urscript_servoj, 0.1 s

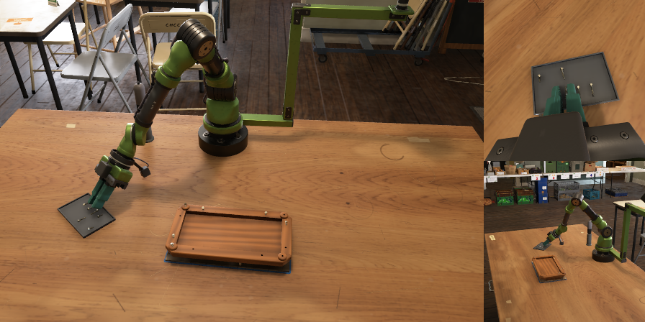R joints 6 38 -39 127 142 32 -142, 361 -317 37, 52 -48 -71, -68 -73 0, 11. Camera 1166 121 830, -79 -4 -61, -6 100 1
servoj([0.1074, 0.6636, -0.6809, 2.2118, 2.4847, 0.5506, -2.4781])
rq_move(225)

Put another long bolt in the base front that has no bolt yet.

servoj([0.0735, 0.6956, -0.7119, 2.2047, 2.4883, 0.5586, -2.4396])
